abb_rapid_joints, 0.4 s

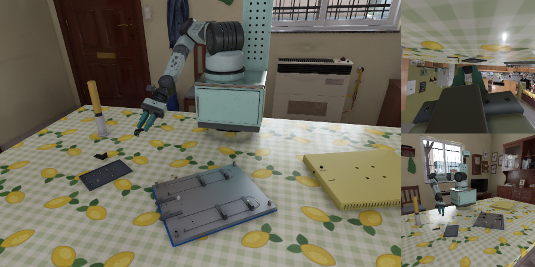R joints 149 88 43 135 -45 -8 90, 147 -335 822, 84 -20 -51, 9 97 -22, 21. Camera 1001 154 1282, -85 -25 -46, -26 96 -4
MoveAbsJ [148.5,87.6,43.4,135.4,-45.3,-8.4,90.2], vmax, fine, tool0;
g_MoveTo 20.6;

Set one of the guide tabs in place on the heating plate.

MoveAbsJ [128.2,77.0,46.6,135.9,-55.0,-12.4,74.3], vmax, fine, tool0;
g_MoveTo 0.0;
